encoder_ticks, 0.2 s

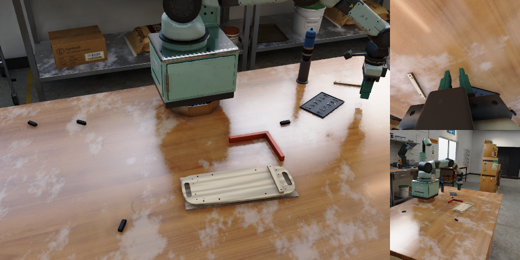R joints -68 76 11 51 -13 54 22, 191 585 805, 0 0 -100, 84 -55 0, 22. Camera 1178 -361 1541, -77 24 -59, 30 95 0
1269,2914,2171,2632,1898,2658,2301,22

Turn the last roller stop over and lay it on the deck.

1254,2914,2170,2637,1899,2653,2316,30
